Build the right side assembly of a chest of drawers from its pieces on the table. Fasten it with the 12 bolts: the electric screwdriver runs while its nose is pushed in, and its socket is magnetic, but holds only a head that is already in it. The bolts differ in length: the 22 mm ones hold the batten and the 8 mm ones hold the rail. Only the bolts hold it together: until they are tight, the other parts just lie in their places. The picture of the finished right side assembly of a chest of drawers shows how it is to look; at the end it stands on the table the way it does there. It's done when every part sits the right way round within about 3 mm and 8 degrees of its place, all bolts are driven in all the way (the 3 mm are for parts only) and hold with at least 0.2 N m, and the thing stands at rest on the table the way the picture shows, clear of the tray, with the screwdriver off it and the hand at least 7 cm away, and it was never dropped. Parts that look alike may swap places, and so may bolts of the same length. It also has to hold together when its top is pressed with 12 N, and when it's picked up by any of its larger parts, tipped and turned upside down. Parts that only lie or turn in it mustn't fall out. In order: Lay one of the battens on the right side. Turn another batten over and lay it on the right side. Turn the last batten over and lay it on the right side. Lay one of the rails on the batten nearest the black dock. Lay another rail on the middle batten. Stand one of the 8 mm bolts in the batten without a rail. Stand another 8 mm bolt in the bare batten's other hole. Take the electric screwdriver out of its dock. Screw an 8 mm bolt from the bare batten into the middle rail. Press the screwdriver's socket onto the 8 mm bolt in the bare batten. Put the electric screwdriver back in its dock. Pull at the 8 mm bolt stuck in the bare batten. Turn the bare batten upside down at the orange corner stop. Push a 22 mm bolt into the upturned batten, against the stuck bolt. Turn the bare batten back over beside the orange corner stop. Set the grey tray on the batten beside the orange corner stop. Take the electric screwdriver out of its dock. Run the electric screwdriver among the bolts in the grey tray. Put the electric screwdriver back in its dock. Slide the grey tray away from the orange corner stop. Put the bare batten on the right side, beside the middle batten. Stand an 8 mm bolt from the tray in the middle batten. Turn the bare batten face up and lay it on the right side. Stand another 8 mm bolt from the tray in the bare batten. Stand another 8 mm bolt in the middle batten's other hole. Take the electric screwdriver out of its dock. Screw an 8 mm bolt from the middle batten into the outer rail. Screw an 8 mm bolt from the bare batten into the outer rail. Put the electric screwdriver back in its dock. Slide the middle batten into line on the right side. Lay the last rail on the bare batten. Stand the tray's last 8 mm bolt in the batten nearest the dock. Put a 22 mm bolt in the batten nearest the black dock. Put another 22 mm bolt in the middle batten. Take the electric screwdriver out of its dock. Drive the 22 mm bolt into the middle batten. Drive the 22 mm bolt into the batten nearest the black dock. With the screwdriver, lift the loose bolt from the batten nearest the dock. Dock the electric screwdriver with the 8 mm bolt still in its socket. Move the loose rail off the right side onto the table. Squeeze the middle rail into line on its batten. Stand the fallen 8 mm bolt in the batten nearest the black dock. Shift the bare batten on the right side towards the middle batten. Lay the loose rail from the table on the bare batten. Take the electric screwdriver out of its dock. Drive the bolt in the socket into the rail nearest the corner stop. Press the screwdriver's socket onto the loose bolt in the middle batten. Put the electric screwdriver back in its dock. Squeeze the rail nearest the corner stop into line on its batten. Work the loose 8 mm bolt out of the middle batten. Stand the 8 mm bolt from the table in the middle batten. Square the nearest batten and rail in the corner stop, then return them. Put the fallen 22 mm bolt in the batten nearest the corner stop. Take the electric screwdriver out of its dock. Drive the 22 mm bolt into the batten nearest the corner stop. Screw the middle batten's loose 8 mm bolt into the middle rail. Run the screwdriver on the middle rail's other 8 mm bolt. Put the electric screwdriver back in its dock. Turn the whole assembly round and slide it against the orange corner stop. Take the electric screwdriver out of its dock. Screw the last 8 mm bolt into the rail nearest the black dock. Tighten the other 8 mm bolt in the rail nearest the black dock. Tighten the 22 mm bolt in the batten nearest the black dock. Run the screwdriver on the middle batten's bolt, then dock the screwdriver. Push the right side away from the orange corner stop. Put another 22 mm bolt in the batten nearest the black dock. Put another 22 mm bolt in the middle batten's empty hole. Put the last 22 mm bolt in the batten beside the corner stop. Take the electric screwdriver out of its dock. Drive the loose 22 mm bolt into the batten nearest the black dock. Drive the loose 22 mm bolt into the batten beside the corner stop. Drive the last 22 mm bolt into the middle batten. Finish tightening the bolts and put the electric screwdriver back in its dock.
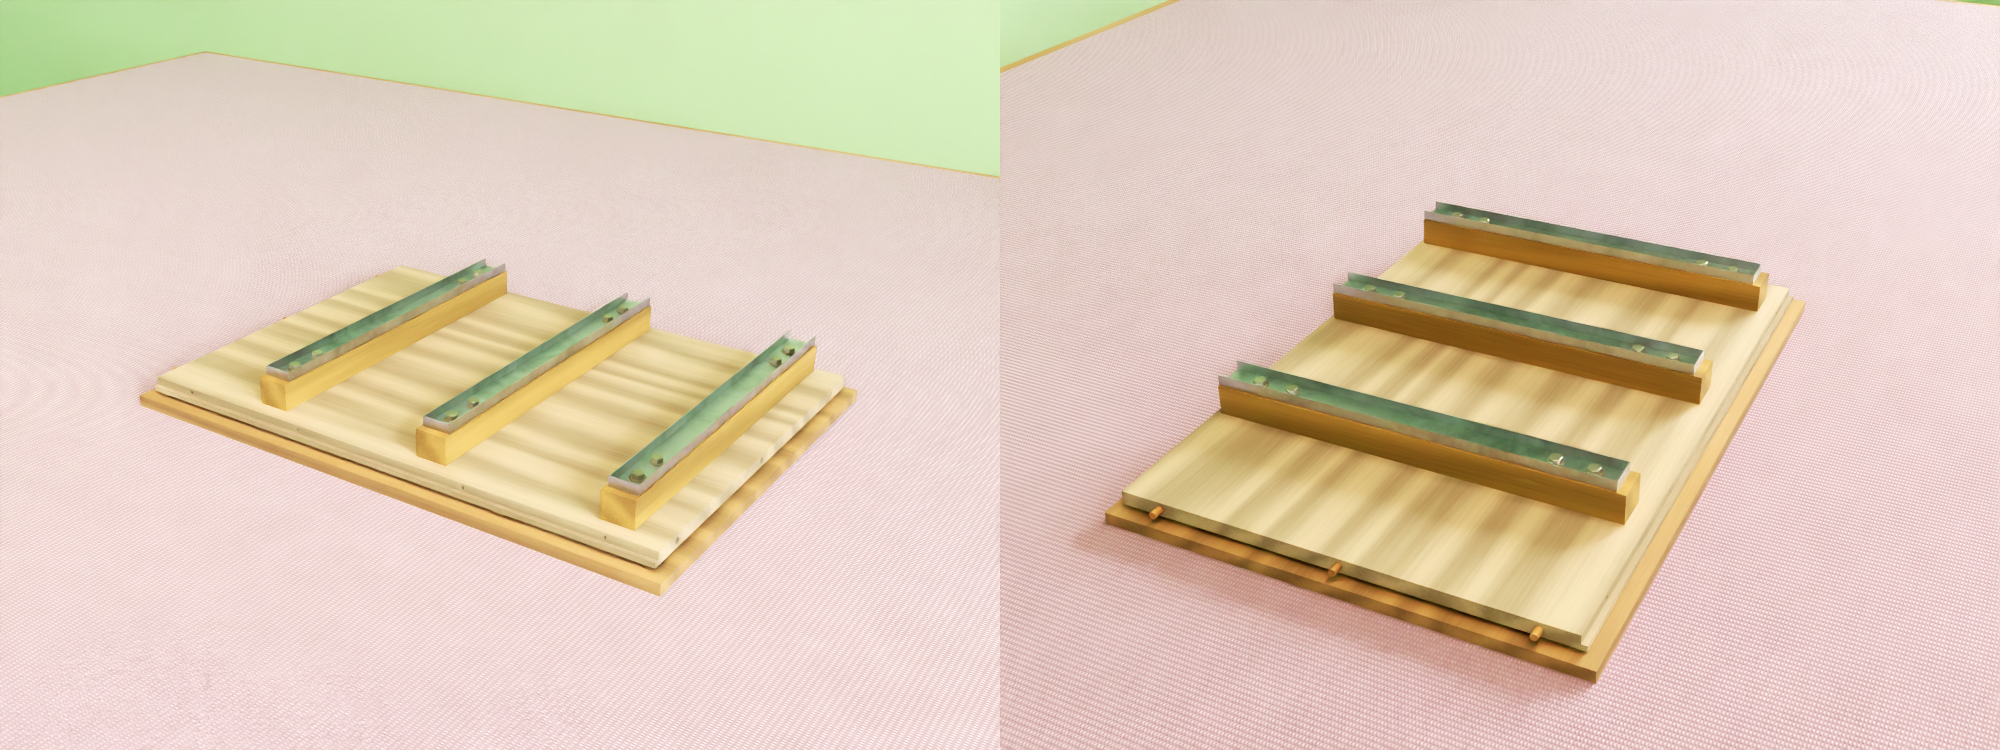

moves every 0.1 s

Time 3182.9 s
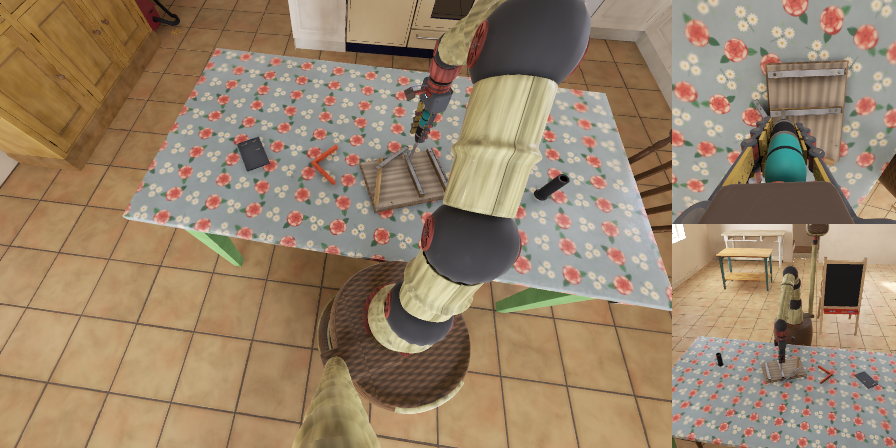C566 R572672410501600499523499403033e553548324

hold
hold
hold
hold
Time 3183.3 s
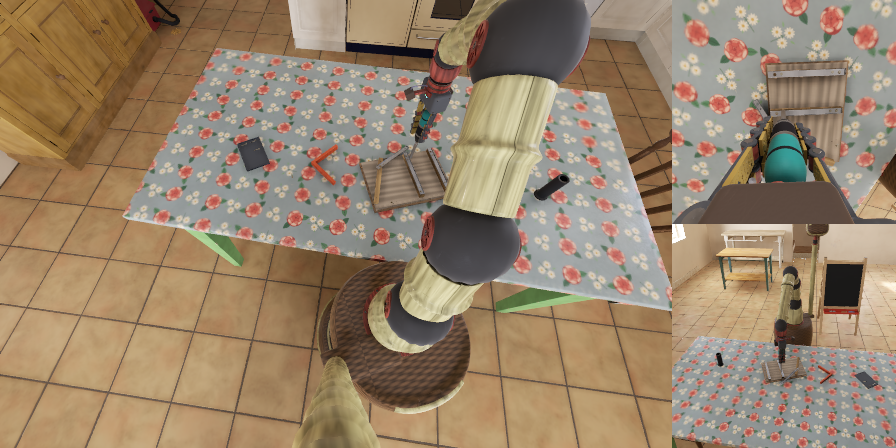C566 R572672410501600499523499403033e553548324

hold
hold
hold
hold
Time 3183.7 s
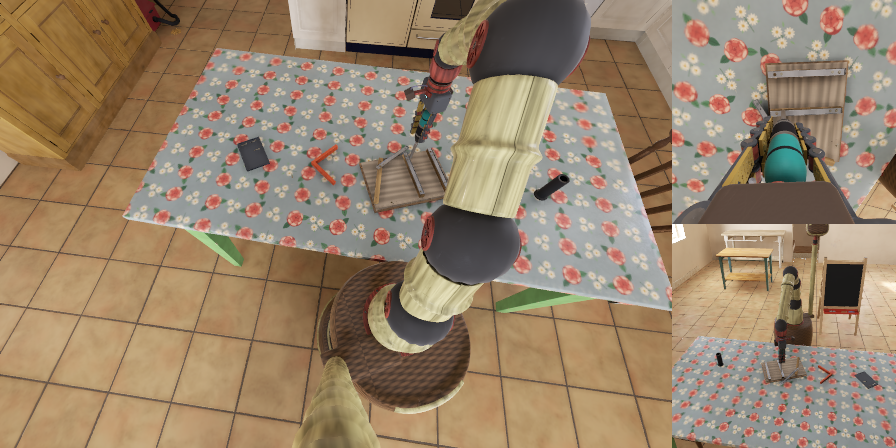C566 R572672410501600499523499403033e553548324

hold
hold
hold
hold
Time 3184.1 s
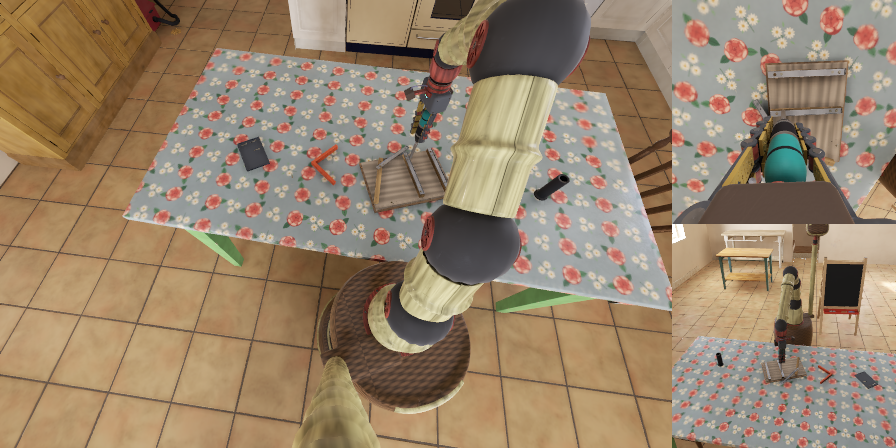C566 R572672410501600499523499403033e553548324

hold
hold
hold
hold
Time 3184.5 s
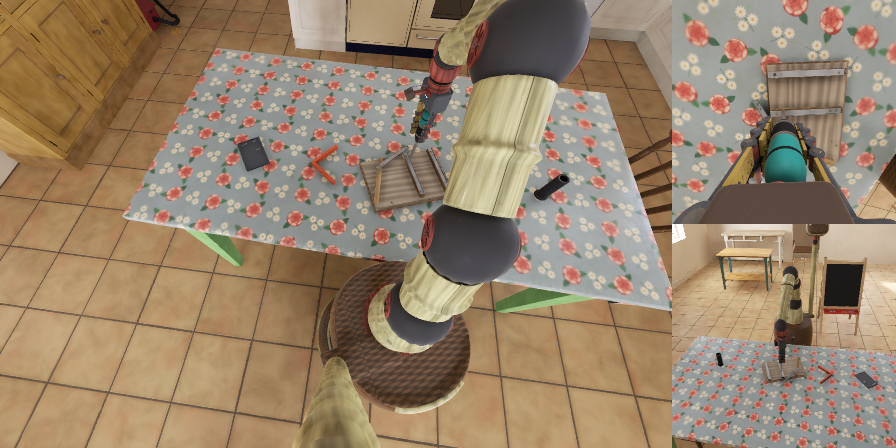C566 R572672410501600499523499403033e553548324

hold
hold
hold
hold
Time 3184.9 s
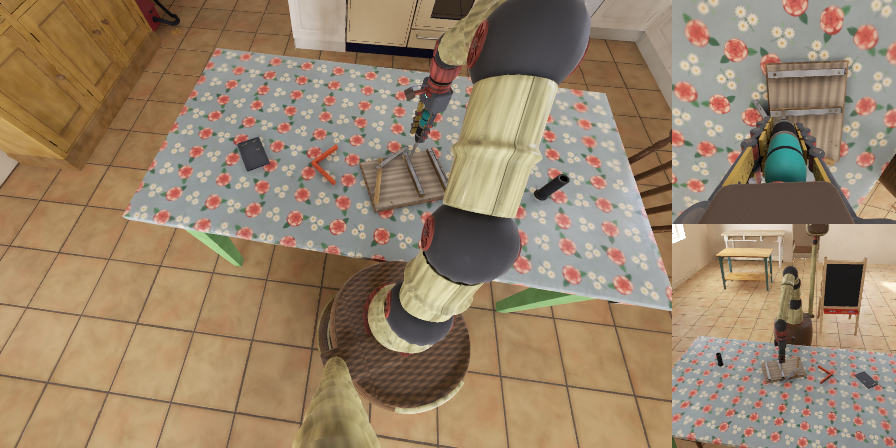C566 R572672410501600499523499403033e553548324

hold
hold
hold
hold
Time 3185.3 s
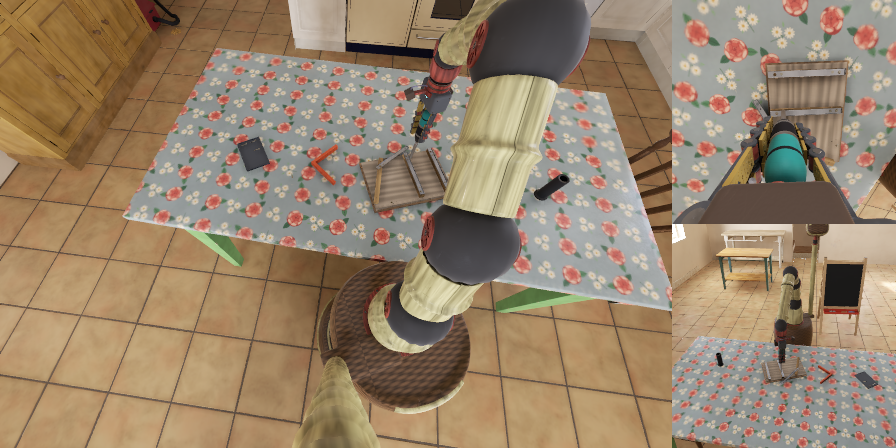C566 R572672410501600499523499403033e553548324

hold
hold
hold
hold
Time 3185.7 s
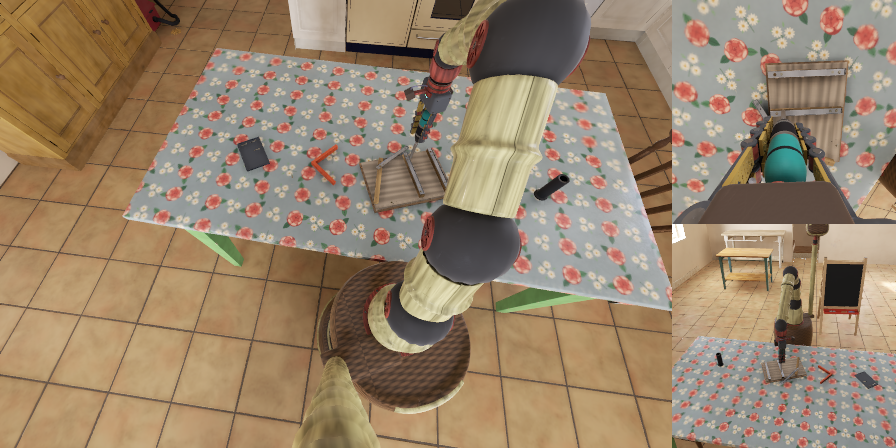C566 R572672410501600499523499403033e553548324

hold
hold
hold
hold
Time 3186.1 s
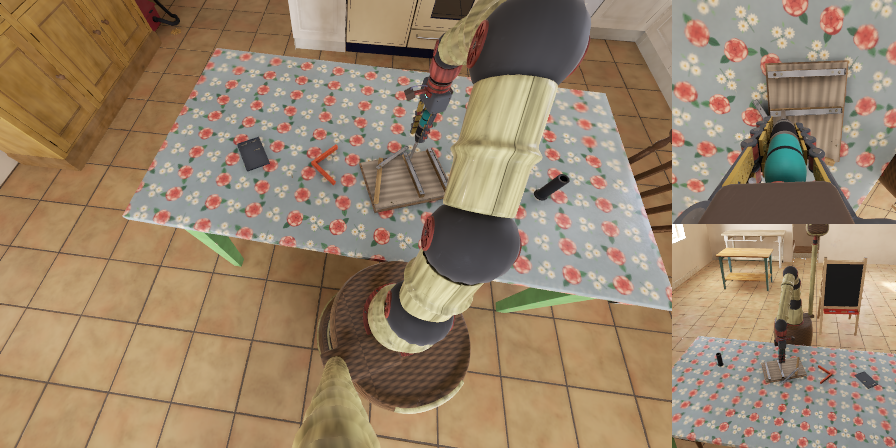C566 R572672410501600499523499403033e553548324

hold
hold
hold
hold
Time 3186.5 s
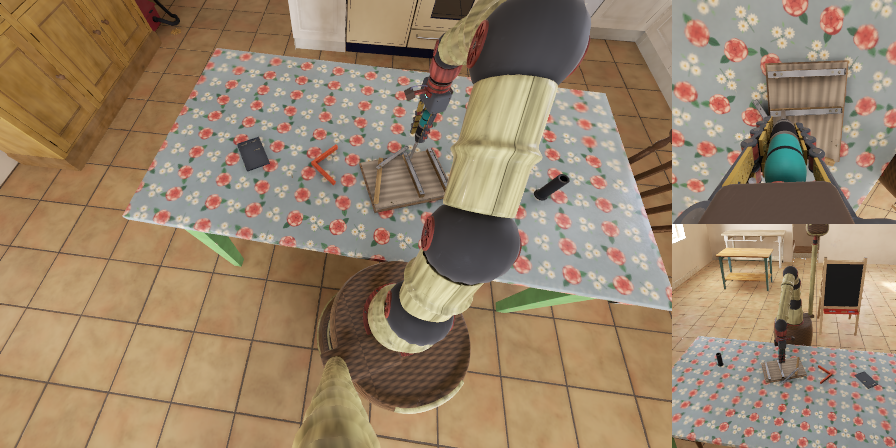C566 R572672410502600499523499403033e553548324

hold
hold
hold
hold
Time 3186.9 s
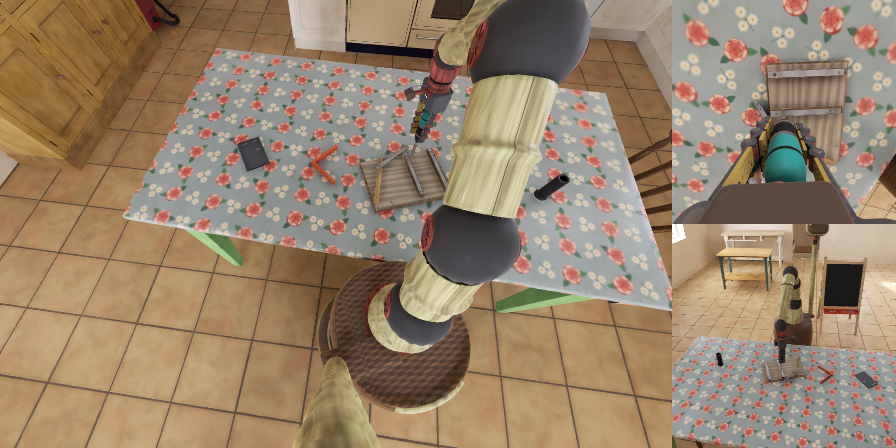C566 R572672410502600499523499403033e553548324

hold
hold
hold
hold
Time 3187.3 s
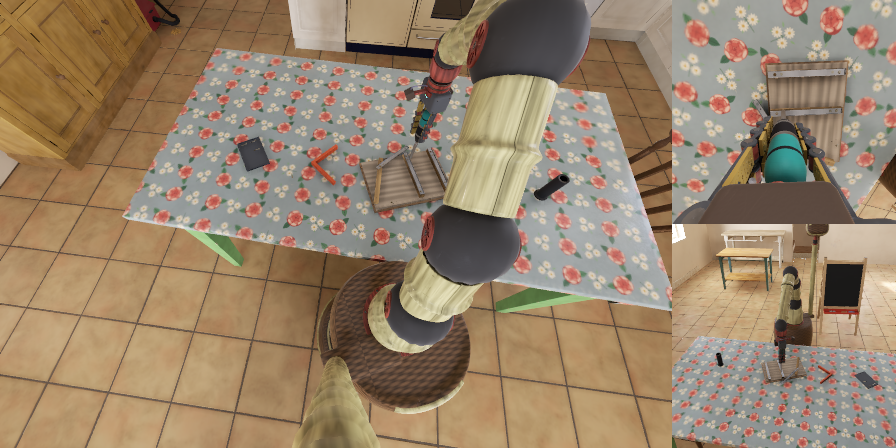C566 R572672410502600499523499403033e553548324

hold
hold
hold
hold
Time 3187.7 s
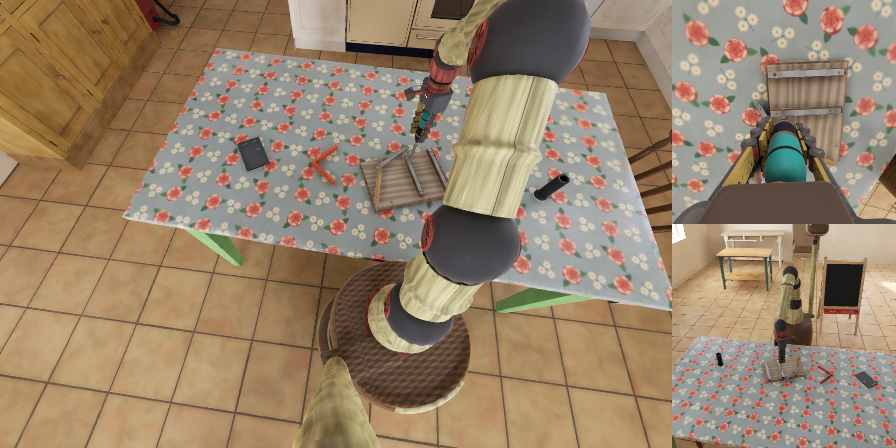C566 R572672410502600499523499403033e553548324

hold
hold
hold
hold
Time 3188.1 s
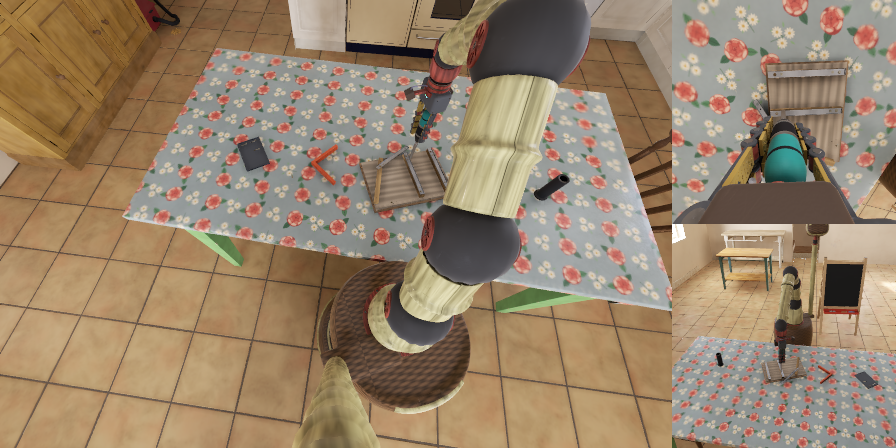C566 R572672410502600499523499403033e553547324

hold
hold
hold
hold
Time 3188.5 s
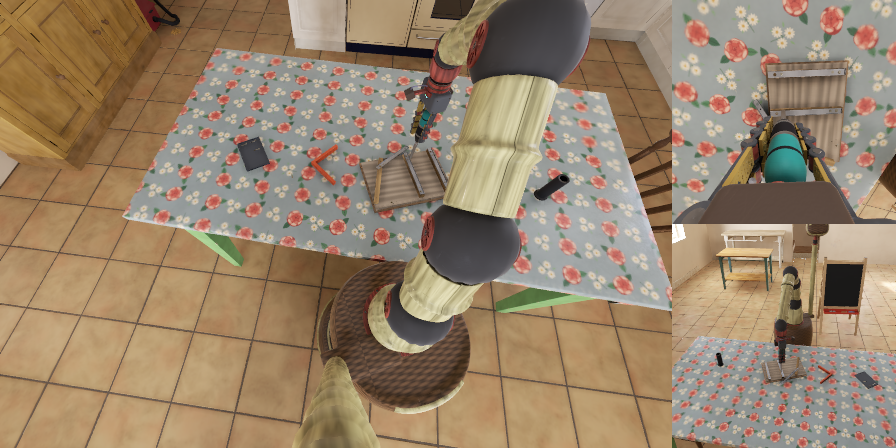C566 R572672410502600499523499403033e553547324

hold
hold
hold
hold
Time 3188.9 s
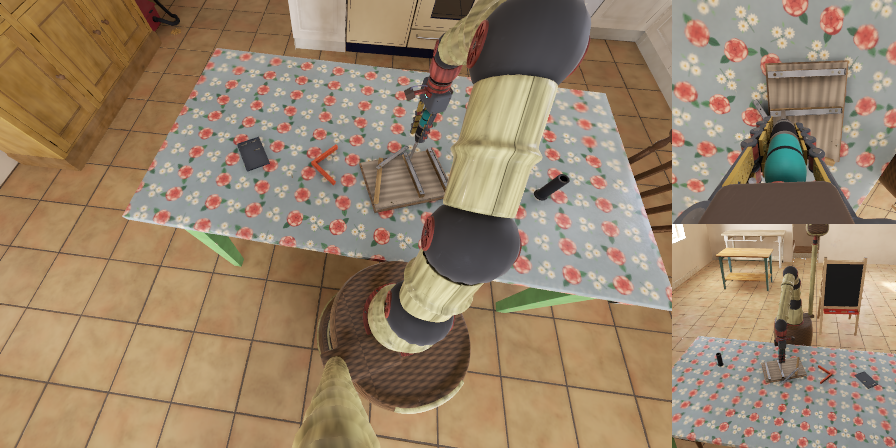C566 R572672410502600499523499403033e553547324

hold
hold
hold
hold
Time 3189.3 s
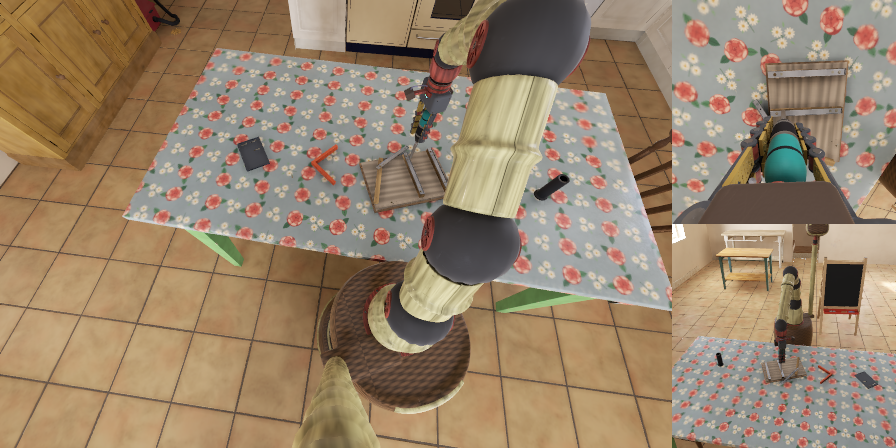C566 R572672410502600499523499403033e553547324

hold
hold
hold
hold
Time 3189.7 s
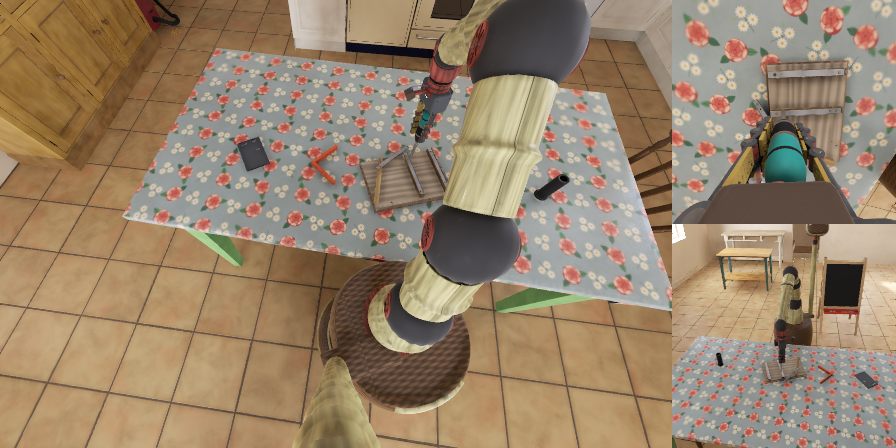C566 R572672410502600499523499403033e553547324

hold
hold
hold
hold
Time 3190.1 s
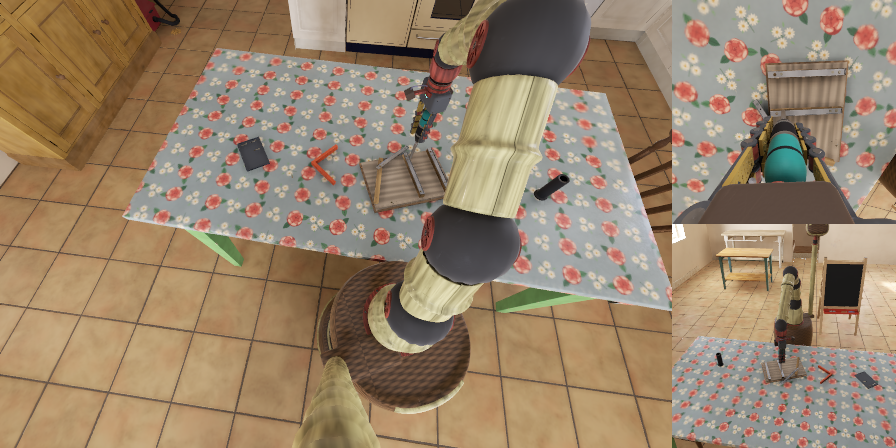C566 R572672410502600499523499403033e553547324

hold
hold
hold
hold
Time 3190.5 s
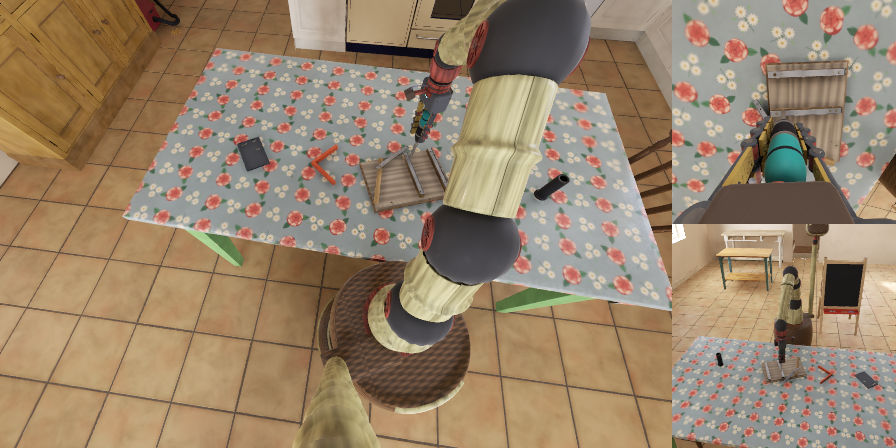C566 R572672410502600499523499403033e553547324

hold
hold
hold
hold
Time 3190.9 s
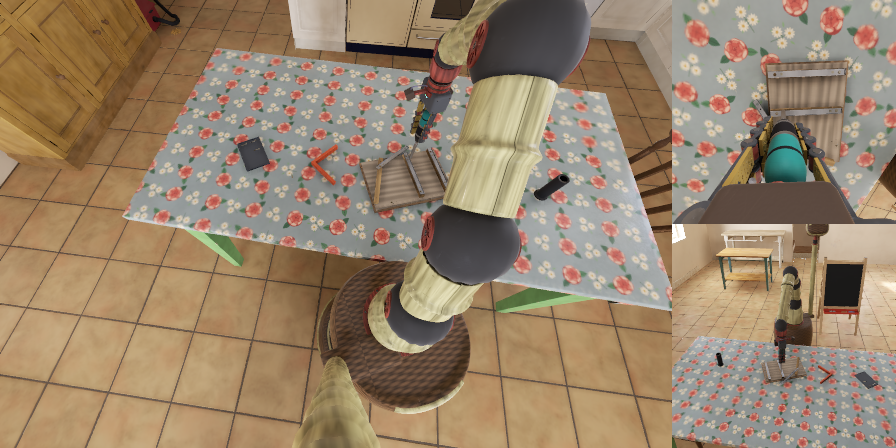C566 R572672410502600499523499403033e553547324

hold
hold
hold
hold
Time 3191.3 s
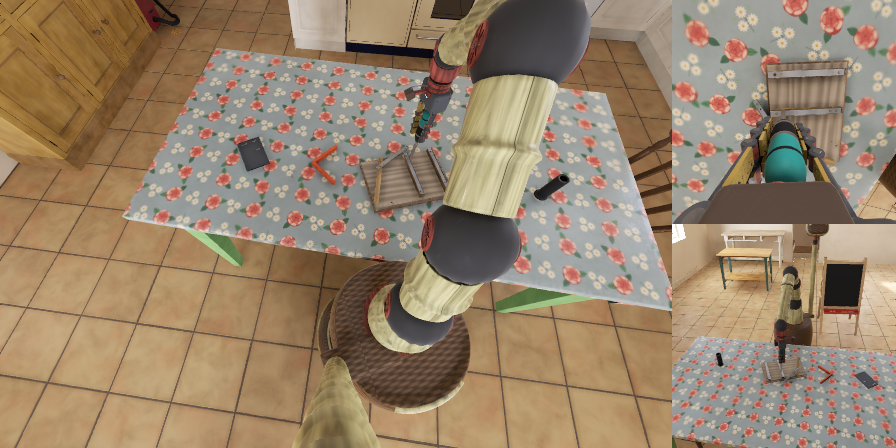C566 R572672410502600499523499403033e553547324

hold
hold
hold
hold
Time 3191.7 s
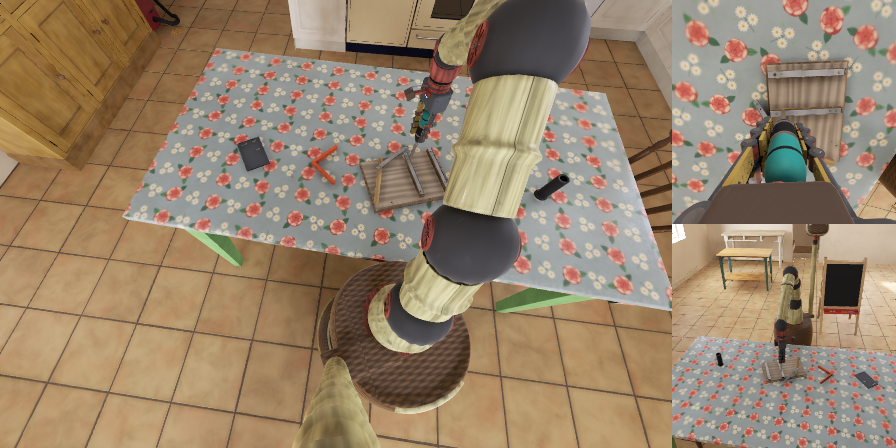C566 R572672410502600499523499403033e553547324

hold
hold
hold
hold
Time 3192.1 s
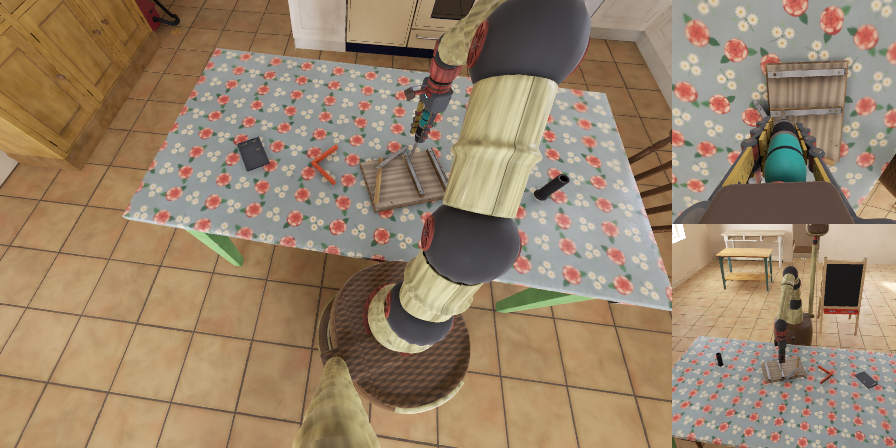C566 R572672410502600499523499403033e553547324

hold
hold
hold
hold
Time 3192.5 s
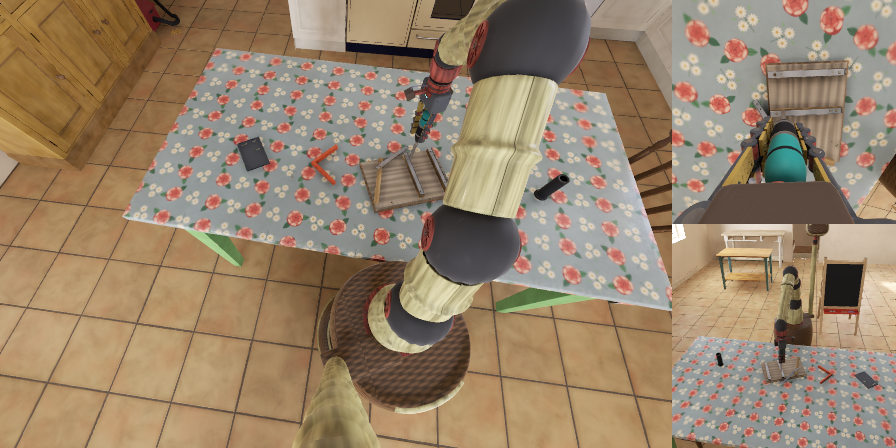C566 R572672410502600499523499403033e553547324

hold
hold
R499499498
R497498498
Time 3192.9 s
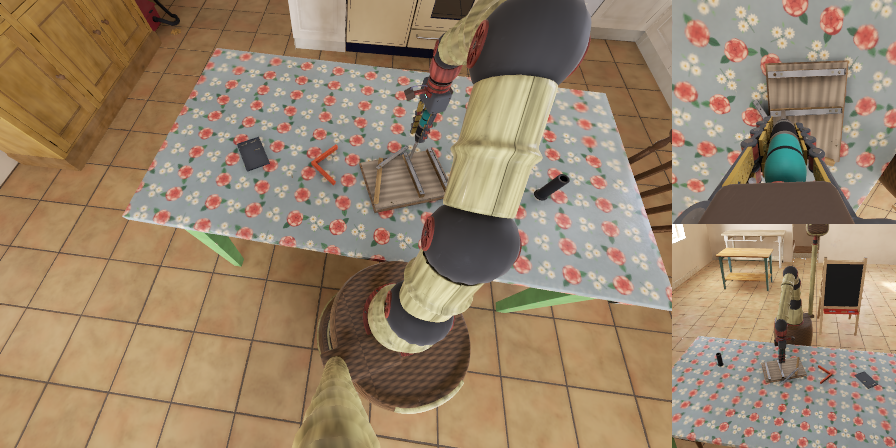C566 R572672410502600499523499403033e553547324

R495498498
R492498499
R490498499
R490497500
